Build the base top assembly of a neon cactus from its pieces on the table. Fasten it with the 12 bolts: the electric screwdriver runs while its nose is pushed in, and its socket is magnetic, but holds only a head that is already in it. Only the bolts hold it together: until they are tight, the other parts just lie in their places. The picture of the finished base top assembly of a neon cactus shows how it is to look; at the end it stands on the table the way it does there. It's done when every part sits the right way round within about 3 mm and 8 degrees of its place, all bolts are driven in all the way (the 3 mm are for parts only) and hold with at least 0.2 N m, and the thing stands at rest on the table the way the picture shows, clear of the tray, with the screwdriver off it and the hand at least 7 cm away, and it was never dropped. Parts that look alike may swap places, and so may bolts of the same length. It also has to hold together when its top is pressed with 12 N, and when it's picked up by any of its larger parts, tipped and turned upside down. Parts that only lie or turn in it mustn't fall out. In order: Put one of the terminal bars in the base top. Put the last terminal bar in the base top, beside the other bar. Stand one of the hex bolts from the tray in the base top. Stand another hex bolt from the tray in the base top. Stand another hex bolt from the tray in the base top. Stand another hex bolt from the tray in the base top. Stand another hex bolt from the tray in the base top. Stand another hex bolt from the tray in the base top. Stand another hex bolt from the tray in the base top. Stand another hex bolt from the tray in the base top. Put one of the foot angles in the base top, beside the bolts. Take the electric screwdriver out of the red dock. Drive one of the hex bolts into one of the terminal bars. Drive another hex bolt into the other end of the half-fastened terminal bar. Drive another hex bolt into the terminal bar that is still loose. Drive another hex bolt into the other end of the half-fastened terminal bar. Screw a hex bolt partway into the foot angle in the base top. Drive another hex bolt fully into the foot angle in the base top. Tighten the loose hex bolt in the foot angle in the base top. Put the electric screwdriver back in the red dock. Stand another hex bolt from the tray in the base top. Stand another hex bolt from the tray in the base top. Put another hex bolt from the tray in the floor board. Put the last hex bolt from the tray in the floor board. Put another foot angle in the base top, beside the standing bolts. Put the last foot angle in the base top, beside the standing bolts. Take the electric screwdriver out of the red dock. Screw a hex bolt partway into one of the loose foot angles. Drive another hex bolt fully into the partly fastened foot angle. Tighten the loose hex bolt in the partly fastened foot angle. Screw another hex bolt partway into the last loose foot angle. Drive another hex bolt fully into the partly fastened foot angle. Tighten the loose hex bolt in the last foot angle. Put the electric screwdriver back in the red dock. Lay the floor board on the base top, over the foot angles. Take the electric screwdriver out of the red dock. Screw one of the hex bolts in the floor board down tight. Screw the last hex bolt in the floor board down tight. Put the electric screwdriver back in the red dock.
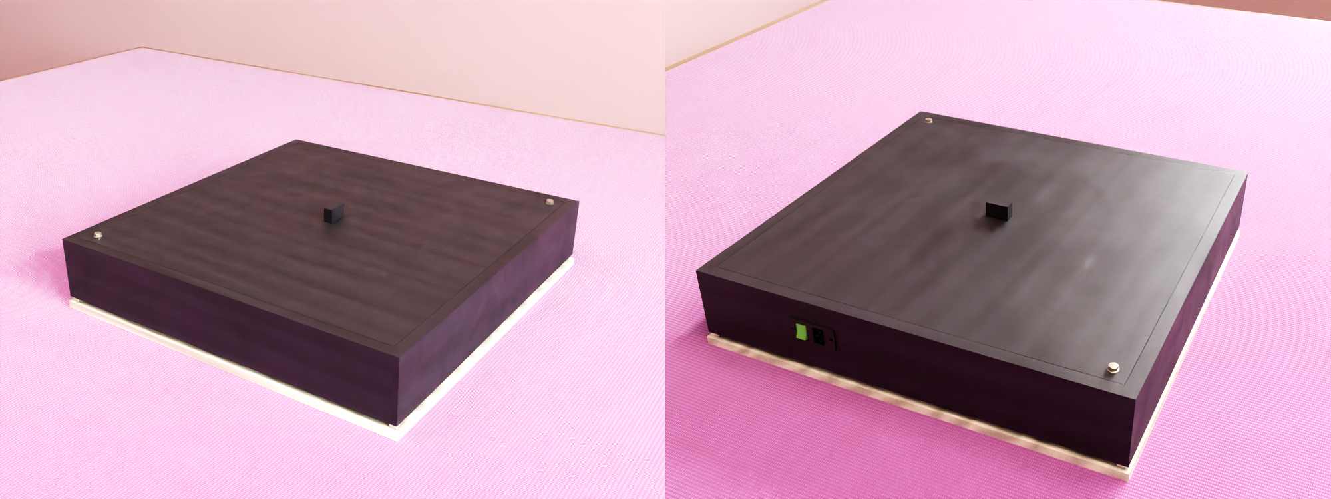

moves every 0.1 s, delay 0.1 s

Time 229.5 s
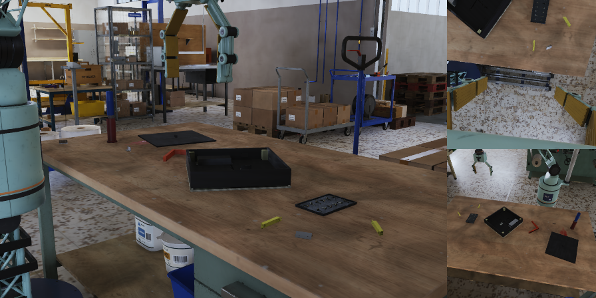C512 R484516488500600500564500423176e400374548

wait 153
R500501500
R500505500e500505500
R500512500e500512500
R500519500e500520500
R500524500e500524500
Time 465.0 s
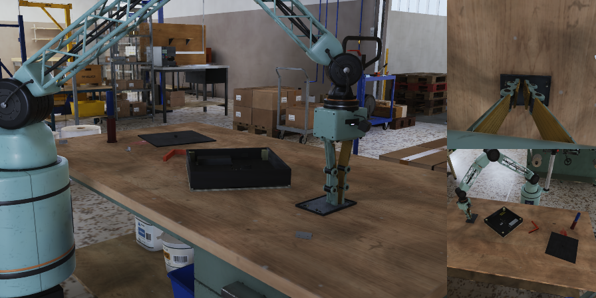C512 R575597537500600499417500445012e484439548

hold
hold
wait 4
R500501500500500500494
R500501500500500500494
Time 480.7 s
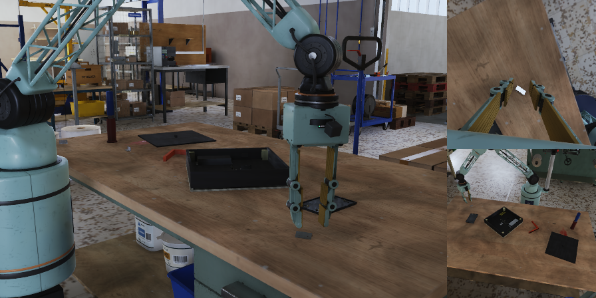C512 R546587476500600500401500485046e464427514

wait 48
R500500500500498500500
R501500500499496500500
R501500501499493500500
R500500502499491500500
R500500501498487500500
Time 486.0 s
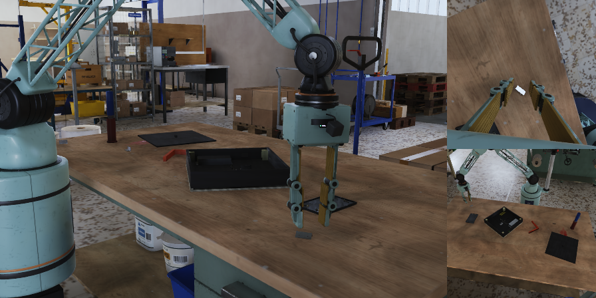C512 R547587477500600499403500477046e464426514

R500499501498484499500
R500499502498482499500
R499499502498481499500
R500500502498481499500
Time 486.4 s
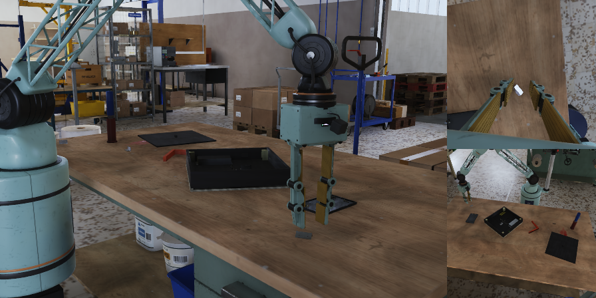C512 R547587477502600496411500454046e463425516

R499500501498482499500
R499500501498482499500
R499500502498482498500
R499500502499482498500
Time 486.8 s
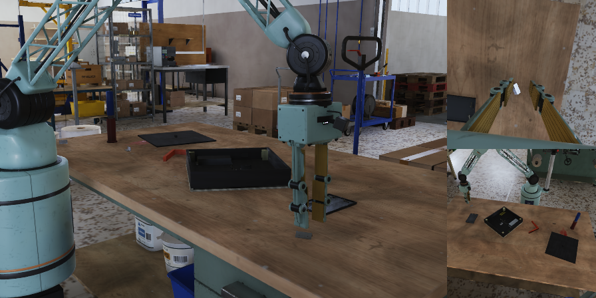C512 R546587478505600494428500431046e462423517

R500500502499482498500
R500500501499482498500
R499500502499482498500
R499500501499482498500
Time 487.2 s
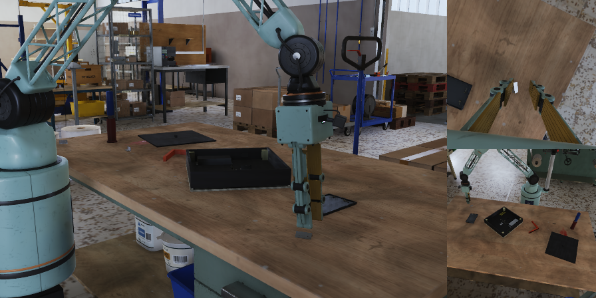C512 R546587479509599495449500414046e460421517

R500500502499482498500
R500500502499482498500
R499501502500481498500
R499501501500481498500
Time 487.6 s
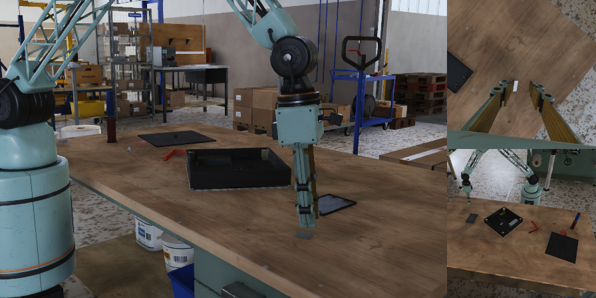C512 R546587480513599496475500403046e458420516

R500500501500482498500
R499500503500482498500
R498500502501482498500
R499500502501482497500
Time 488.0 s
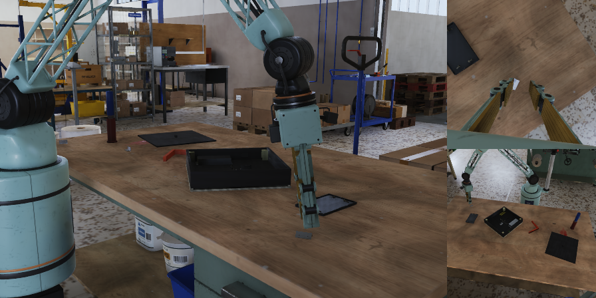C512 R546587481517599500504500400046e457419515

R500500501501482497500
R500500501501482498500
R500500501501482498500
R499500502502482498500
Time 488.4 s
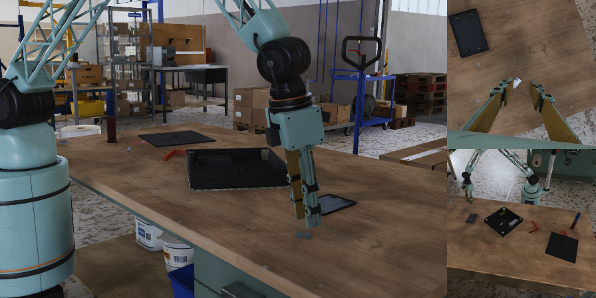C512 R546587481519598506531500405046e456419512

R499500502502482498500
R500500501502481498500
R499500502502481498500
R499501502502482498500
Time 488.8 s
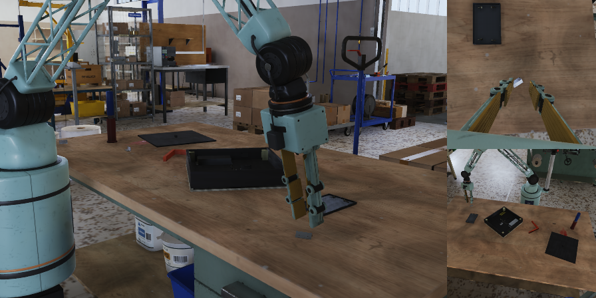C512 R545587482519597513556500417046e456421509

R499501502502482498500
R499501502502482498500
R499501502502482498500
R499502502502482499500
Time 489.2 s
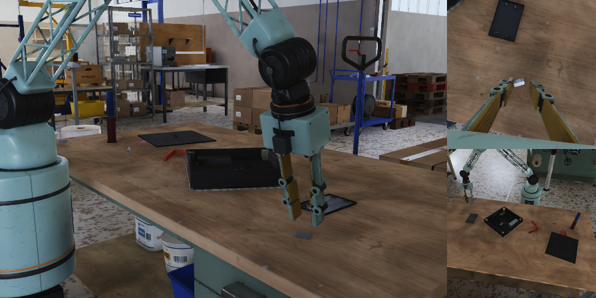C512 R545588483517596521577500436046e457423506

R499503502502482499500
R499505502503483499500
R500507501502486499500
R500510501502490500500
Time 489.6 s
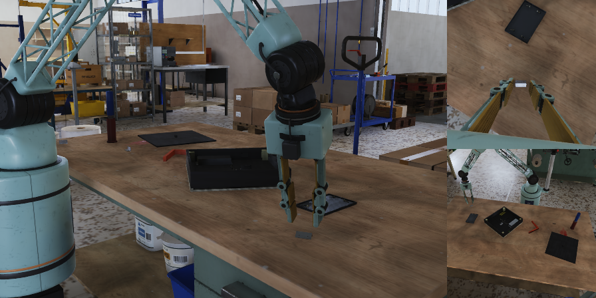C512 R544589484512595527591500458046e460428503

R500511501501495500500
R500507500500498500500
hold
hold
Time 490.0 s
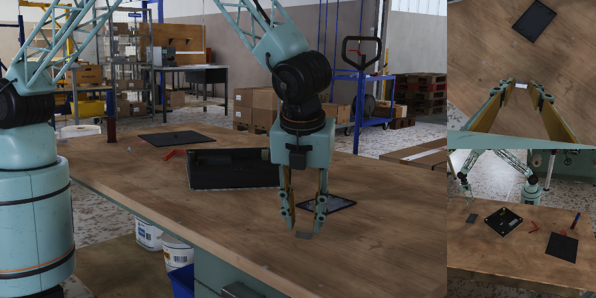C512 R544593484510595529594501466046e461430502

hold
hold
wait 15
R500504499
R500511497
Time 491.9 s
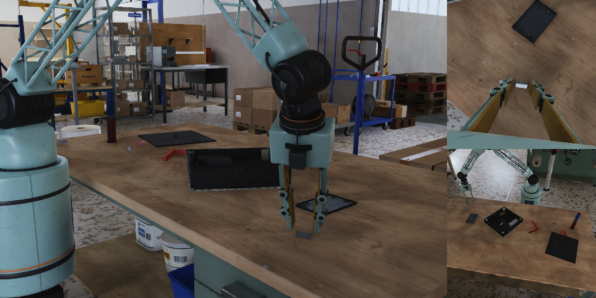C512 R544593484510595529594501465046e462430502

R499514497
R499511499
R500505500
hold
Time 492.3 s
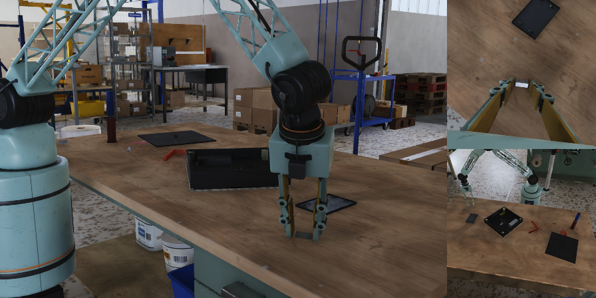C512 R544597483510595529594501465046e463433500

R500501500
hold
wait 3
R500501500500500500460
R500501500500500500460
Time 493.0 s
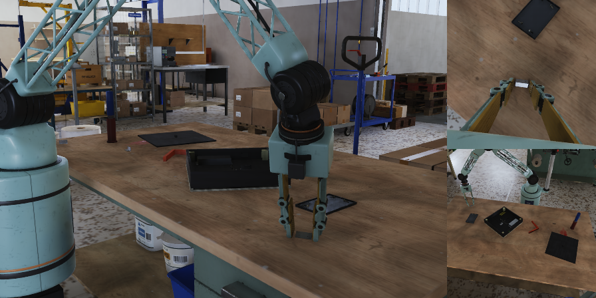C512 R544597483510595529594500465046e463433500

R500501500501500500460
R500501500501500500460
hold
hold
